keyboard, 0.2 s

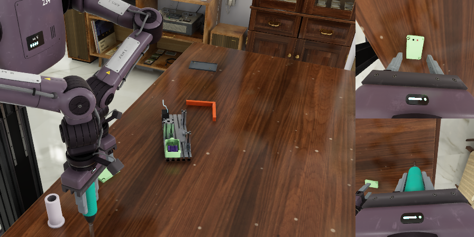R -184 661 643, 0 100 0, -36 0 -93, 36. L -213 810 972, 5 100 6, 74 0 -67, 65. Base. Camera 873, 2 54 84, 100 -4 0

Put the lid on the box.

R> x10 L> d3 f21 w5
